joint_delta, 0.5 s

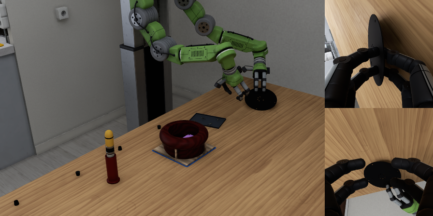R joints -9 2 24 76 68 -120 -110, 489 -21 106, -1 44 -90, -96 24 13, 38, tips 18 -27 131, 18 26 131, -18 26 131, -18 -26 131. L joints 28 -23 48 50 81 -90 -72, 481 186 49, 46 -65 -60, -35 49 -80, 0, tips 18 7 144, 18 -5 143, -18 -5 143, -18 7 143. Torso joints 782. Base. Camera 1468 -1479 883, -64 64 -43, 72 69 -4

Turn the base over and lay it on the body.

R517488517504548440477507t500497500i500504500m500504500r500496500 L487485522517498494530500t500485492i500521488m500522487r500477486 B500500500
